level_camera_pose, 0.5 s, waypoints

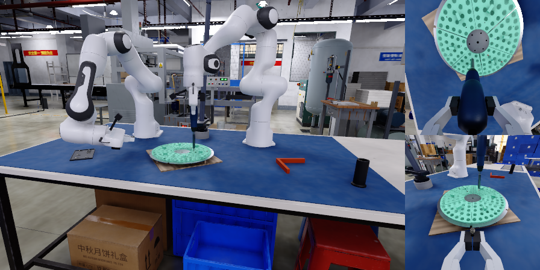R -317 277 1009, 95 17 25, 26 0 -97, 2. L -39 152 1050, 1 100 0, -3 0 100, 36. Camera 380, 0 24 97, 100 -1 0
R421569502595517525526500403002 L490538513501600500497500600036

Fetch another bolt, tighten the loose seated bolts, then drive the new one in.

R421569502595517525526500403000 L490539512501600500497500600027
